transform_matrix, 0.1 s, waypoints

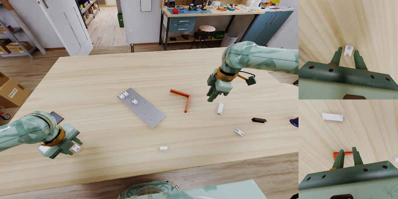R 473 -339 131, 0 0 -100, -94 34 0, 26. L 349 301 23, 0 0 -100, 80 -59 0, 37. Base. Camera 179 -9 520, 62 -8 -78, -12 -99 0
right matrix: -0.342 -0.940 0.004 0.473 -0.940 0.342 -0.004 -0.339 0.003 -0.005 -1.000 0.131; gripper: 0.026
left matrix: 0.594 0.805 -0.005 0.349 0.805 -0.594 0.000 0.301 -0.003 -0.004 -1.000 0.023; gripper: 0.037
base: 0.000 0.000 0.000

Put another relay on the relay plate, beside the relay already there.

right matrix: -0.344 -0.939 0.002 0.473 -0.939 0.344 -0.008 -0.338 0.006 -0.005 -1.000 0.131
left matrix: 0.594 0.804 -0.003 0.349 0.804 -0.594 -0.001 0.301 -0.003 -0.002 -1.000 0.015
